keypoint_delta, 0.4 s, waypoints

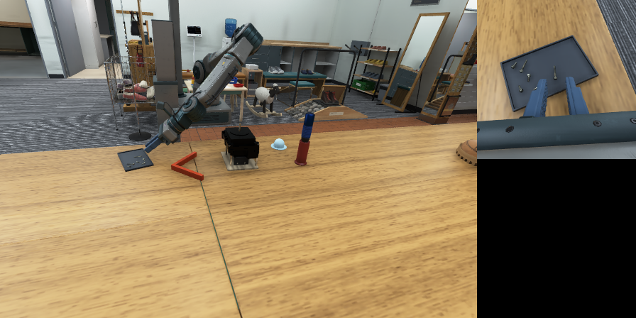R -313 416 837, -75 64 -17, -23 0 97, 24. Base. Camera 458, 3 47 88, 100 -6 0

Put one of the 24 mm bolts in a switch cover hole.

R473525491496500512502500489 B500500500
